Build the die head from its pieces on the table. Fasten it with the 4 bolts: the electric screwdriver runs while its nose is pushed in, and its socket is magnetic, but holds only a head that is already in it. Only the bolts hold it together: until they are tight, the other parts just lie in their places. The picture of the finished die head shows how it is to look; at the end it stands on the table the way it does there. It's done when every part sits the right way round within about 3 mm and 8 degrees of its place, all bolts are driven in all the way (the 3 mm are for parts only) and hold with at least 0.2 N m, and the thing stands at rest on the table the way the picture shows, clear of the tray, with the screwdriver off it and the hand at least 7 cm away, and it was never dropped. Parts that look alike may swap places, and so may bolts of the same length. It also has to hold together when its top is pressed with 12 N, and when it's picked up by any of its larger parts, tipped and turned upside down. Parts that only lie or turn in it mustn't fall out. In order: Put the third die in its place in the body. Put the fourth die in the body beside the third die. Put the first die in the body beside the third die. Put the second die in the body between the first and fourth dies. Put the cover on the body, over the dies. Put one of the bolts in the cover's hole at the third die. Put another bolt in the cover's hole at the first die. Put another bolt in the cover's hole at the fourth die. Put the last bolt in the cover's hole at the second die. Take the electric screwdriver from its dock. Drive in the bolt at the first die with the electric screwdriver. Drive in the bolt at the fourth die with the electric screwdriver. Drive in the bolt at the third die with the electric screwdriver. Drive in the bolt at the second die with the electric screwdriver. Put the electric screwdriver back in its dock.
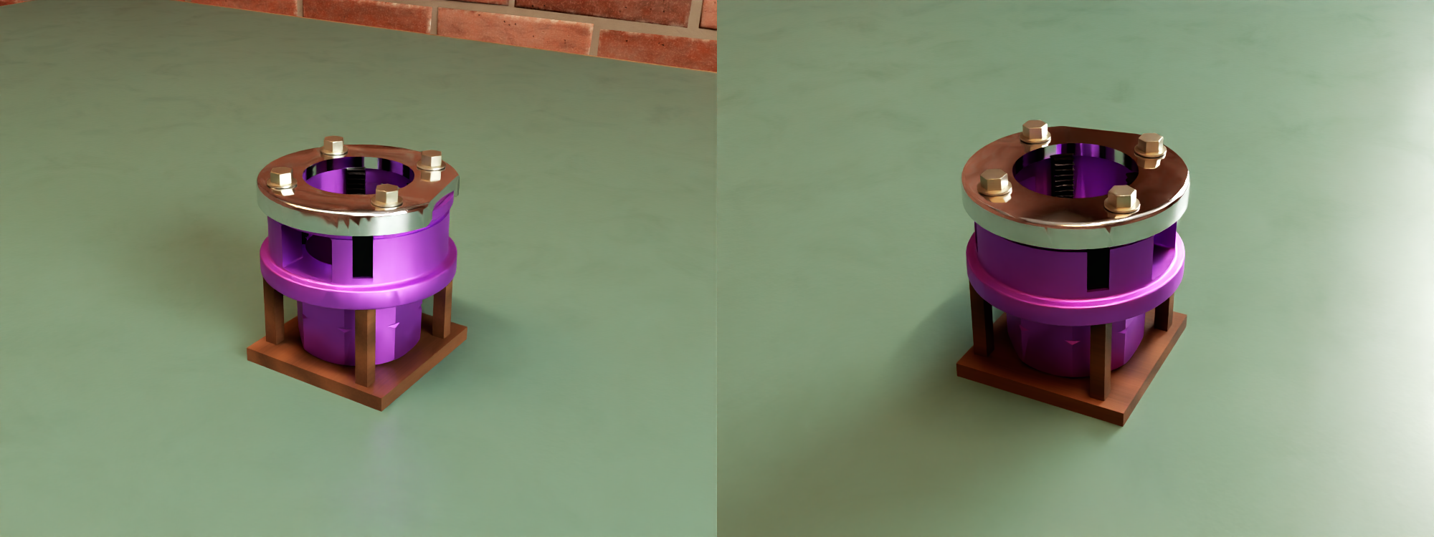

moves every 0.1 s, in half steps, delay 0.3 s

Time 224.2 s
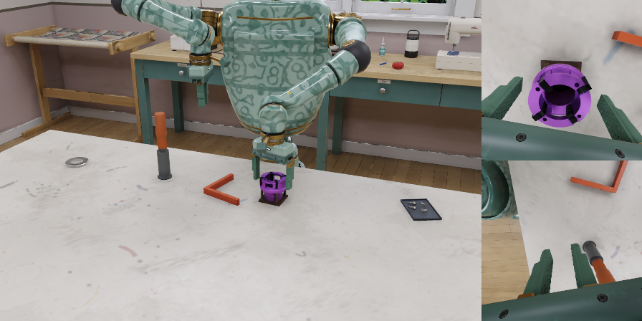C523 R472619637500600501480501402027e410542669 L525663583500600500417500556103e584576610

L503500477500468500500
L503500482500472500500
L506500492500484500500
L507498499e501492498
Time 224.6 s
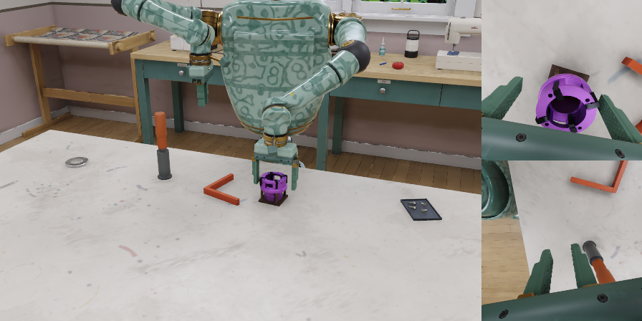C523 R472619637499600501480501402027e410542669 L526663578500600500406500535103e583577610

L508498501
L510498502
L510498502
L509498504
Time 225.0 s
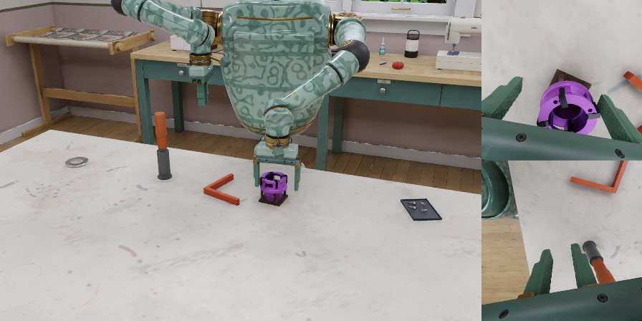C523 R472619637499600501480501402027e410542669 L527663576500600500403500525104e582576610

L506500502
L502500501
L490500498
L479500498
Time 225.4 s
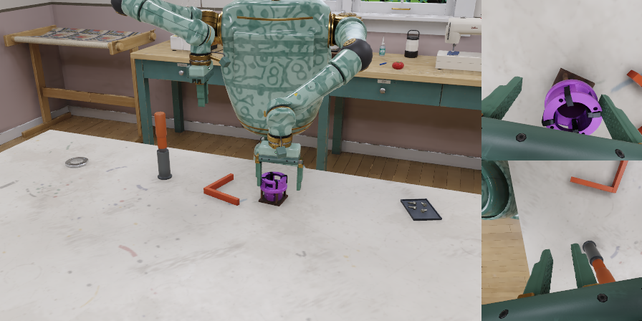C523 R471619637500600501480501402027e410542669 L528663577500600500403500525104e584576610

L482498512
L490498530
L496498542
L496500548
